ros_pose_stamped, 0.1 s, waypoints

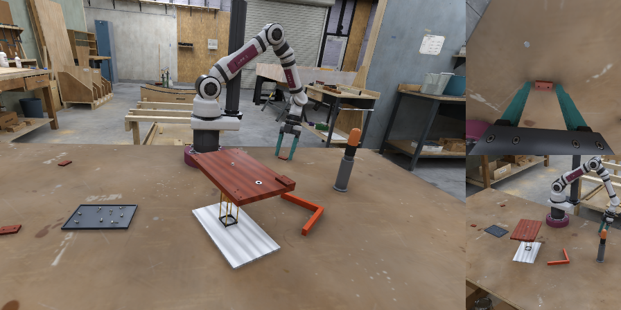R -26 341 16, 18 -19 -97, 71 70 0, 53. Camera 910 -54 407, -91 16 -38, 15 99 7
pose: {position: {x: -0.0258, y: 0.3408, z: 0.0156}, orientation: {x: 0.383, y: 0.914, z: -0.051, w: 0.121}}
gripper: {position: 0.0534}

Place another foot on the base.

pose: {position: {x: -0.0246, y: 0.3415, z: 0.0141}, orientation: {x: 0.383, y: 0.914, z: -0.051, w: 0.121}}
